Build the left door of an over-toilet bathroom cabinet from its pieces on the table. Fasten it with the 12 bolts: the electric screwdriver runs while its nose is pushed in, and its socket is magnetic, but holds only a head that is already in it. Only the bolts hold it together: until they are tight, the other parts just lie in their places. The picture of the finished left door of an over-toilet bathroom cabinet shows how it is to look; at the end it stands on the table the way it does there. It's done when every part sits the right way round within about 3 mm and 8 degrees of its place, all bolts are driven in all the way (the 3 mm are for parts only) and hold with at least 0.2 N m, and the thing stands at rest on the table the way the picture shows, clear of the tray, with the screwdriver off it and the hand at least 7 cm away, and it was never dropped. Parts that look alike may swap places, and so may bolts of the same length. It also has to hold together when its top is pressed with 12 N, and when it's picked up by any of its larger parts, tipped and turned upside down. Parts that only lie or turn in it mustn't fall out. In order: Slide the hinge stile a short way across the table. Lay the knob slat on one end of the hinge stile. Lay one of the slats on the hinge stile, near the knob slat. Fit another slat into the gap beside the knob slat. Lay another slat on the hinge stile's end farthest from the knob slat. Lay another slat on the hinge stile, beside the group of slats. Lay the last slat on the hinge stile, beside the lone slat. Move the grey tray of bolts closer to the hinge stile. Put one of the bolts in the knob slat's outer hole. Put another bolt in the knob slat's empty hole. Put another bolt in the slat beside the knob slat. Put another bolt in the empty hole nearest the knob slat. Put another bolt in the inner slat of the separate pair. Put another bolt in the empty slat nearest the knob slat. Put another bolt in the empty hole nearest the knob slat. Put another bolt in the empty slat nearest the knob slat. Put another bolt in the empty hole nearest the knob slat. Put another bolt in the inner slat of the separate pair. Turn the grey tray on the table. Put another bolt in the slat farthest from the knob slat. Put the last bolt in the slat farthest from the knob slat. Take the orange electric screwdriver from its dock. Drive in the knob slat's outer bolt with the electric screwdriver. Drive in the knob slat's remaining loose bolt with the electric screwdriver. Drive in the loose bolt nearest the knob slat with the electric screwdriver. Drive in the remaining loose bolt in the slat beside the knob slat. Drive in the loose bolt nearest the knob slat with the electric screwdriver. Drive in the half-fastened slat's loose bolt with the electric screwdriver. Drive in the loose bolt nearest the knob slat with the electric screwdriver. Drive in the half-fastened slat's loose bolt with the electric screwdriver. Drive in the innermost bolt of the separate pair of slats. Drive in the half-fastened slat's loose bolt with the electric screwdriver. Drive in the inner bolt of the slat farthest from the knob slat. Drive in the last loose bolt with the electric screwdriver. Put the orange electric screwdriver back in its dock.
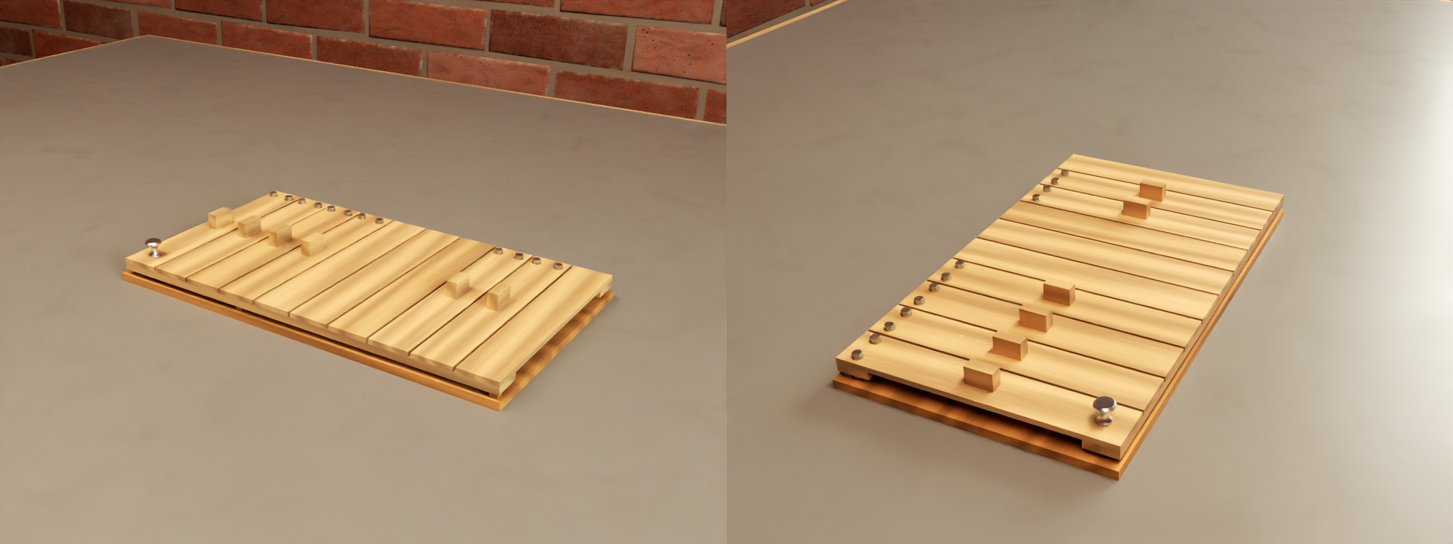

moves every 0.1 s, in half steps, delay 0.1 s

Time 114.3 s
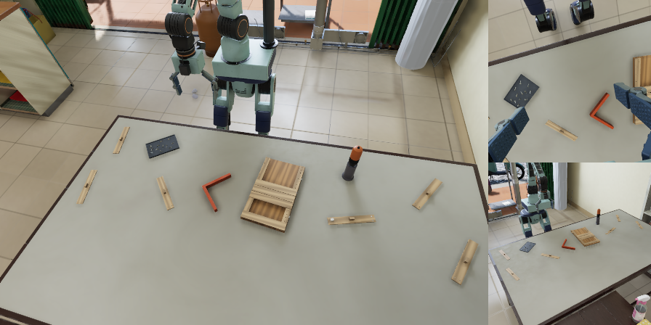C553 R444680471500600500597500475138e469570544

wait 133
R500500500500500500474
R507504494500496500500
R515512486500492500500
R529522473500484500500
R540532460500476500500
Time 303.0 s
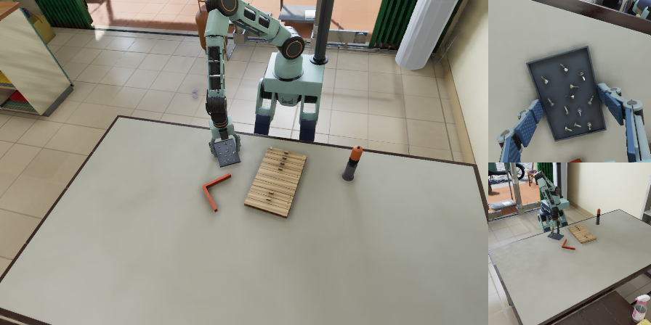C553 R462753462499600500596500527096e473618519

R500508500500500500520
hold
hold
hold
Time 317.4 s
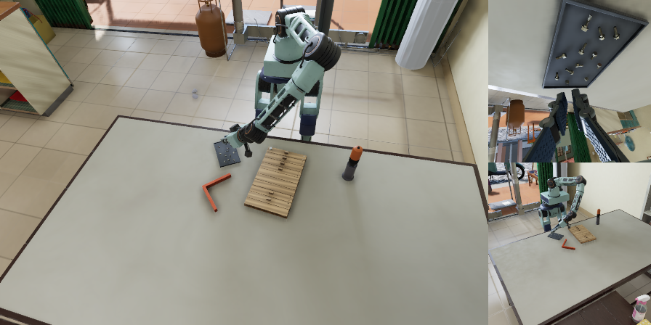C553 R463747471448566554428501430012e553633457

R498522500514500515500
R500518500506498509500
R500514500
R500510500500500500500
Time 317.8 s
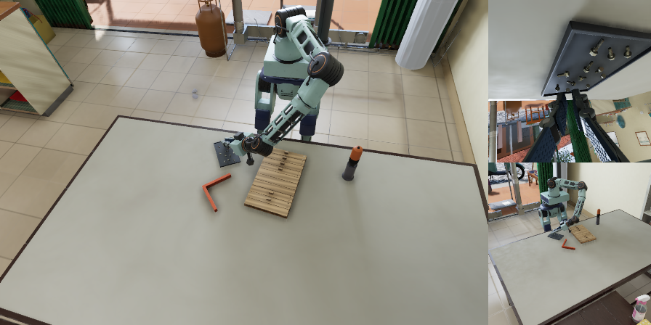C553 R462752471441555560429500430012e559650457

hold
hold
hold
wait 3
R500500500500500500494
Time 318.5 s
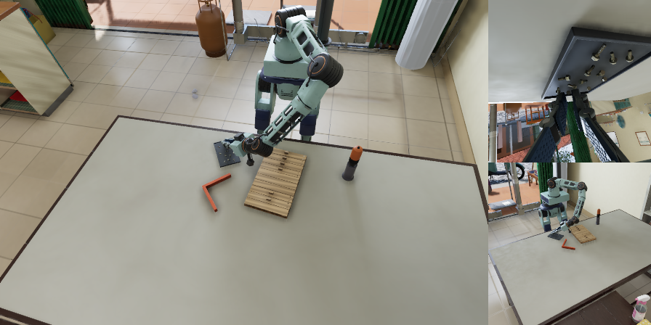C553 R462753471442555560428500430012e559650456

R500500500500500500494
R500500500500500500491
hold
hold
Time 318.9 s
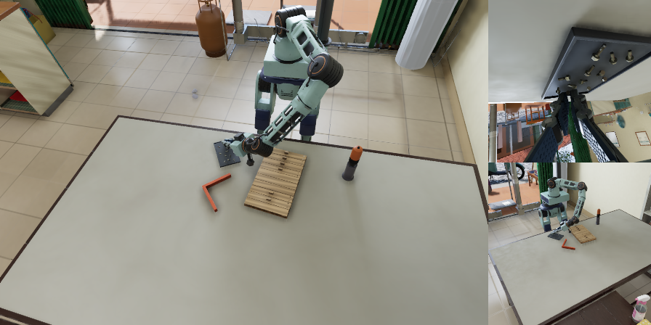C553 R462753471442555560428500430006e559650456

hold
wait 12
R500498500
R500492500
R500480500
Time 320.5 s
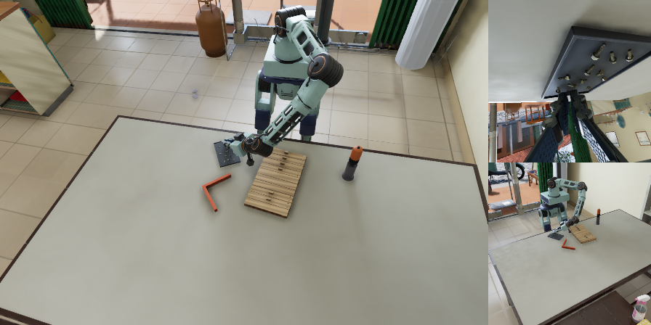C553 R462752471442555560428500430006e559650456

R502464501
R509454502500496498500
R525454494494490493500
R542460488489482488500
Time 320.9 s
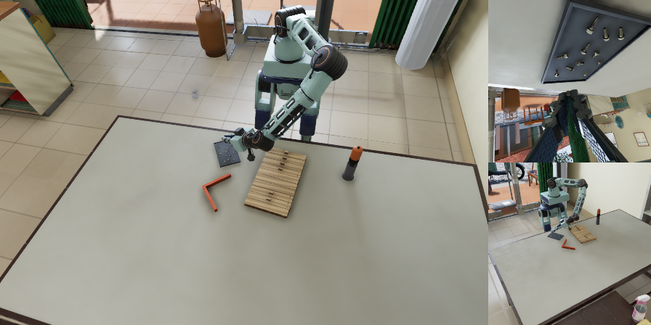C553 R464744471441557558430500428006e561643457

R562472484485474481500
R578484482484466475500
R586492480483464471500
R591494477484462467500
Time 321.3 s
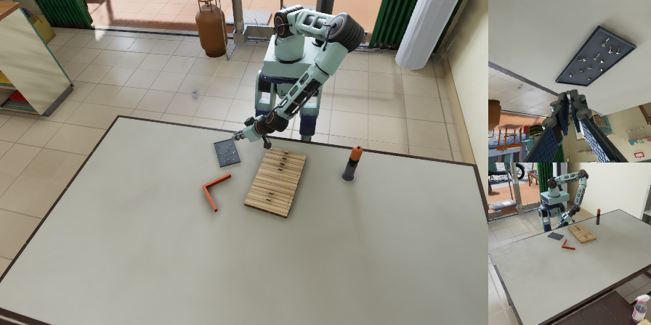C553 R479739467441572536448501414006e571623465

R589496475486462466500
R587496476487462464500
R589496475491460463500
R589498475495460462500
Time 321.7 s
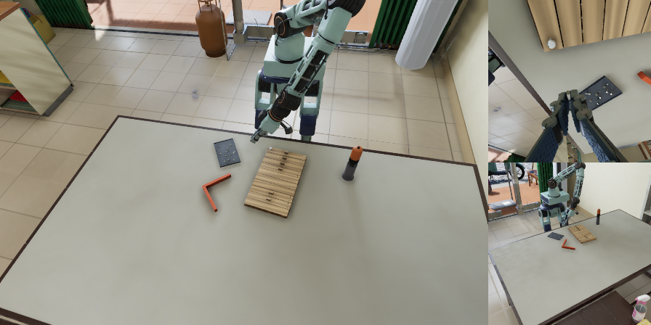C553 R499737462454588512476501403006e570601476

R586498474497462462500
R583500470499462461500
R586502466503460458500
R586504462505460460500
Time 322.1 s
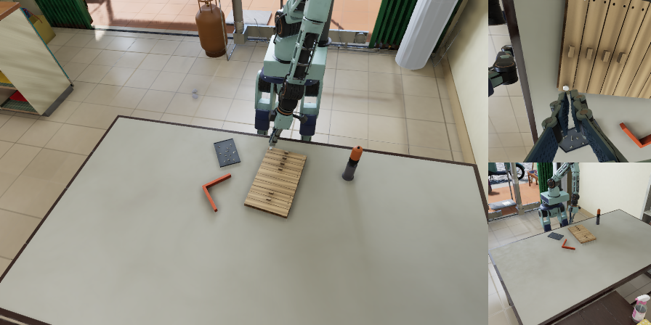C553 R518737456478598500507501400006e553587483

R587502457507460461500
R583504460510462463500e388516487
R576510464510466465500
R565518469510472471500
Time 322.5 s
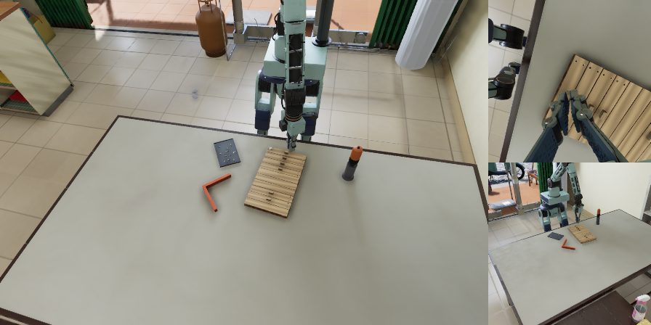C553 R537737448505600503537501407006e532586483

R546526479508482480500
R528528487506490488500
R510520498503496493500
R500512502
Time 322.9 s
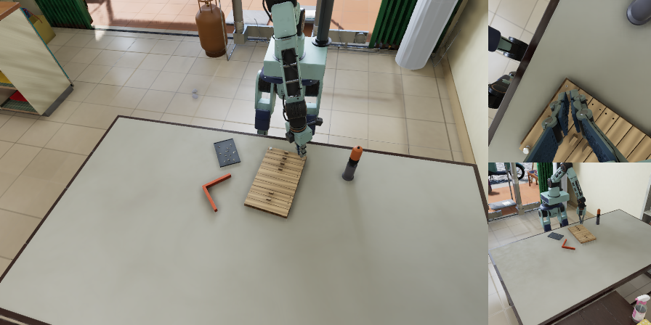C553 R546742444516598510548501412006e522595476

hold
hold
hold
R500500500
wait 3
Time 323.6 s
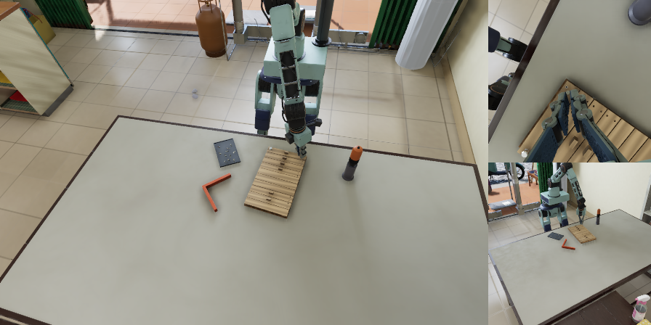C553 R546743444517598510548500412006e521596476

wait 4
R502502501
R505506505
R506508507
R506510507
R505508505
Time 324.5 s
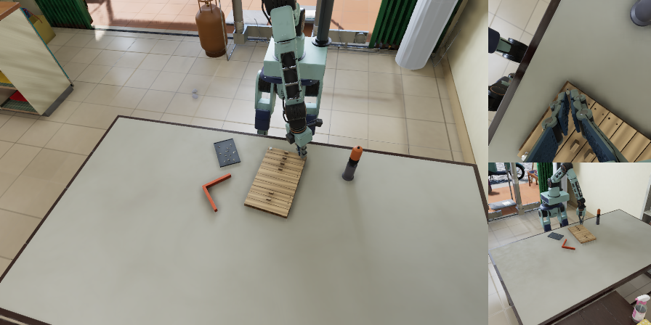C553 R547744445517598510548500412006e521596475

R503508503
R500508502
R500508500
R500506498
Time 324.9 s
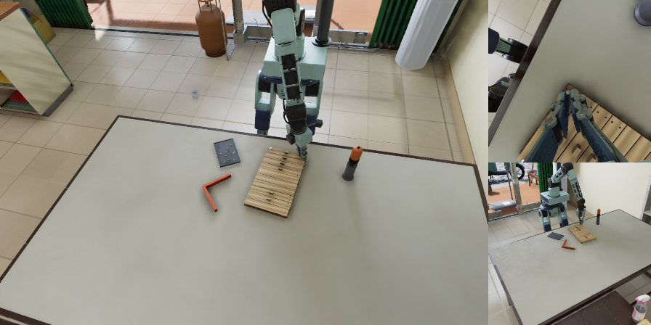C553 R547746446517598510548500412006e521598474

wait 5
R500500500
R500496500
R500490500
hold
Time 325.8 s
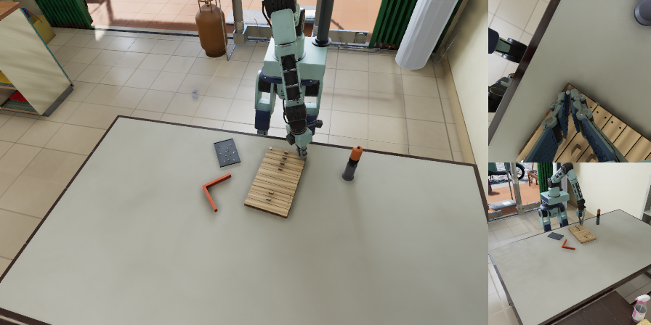C553 R547746446517598510548500412006e521597474

R498500500
R500508500
R500512502
R502510501
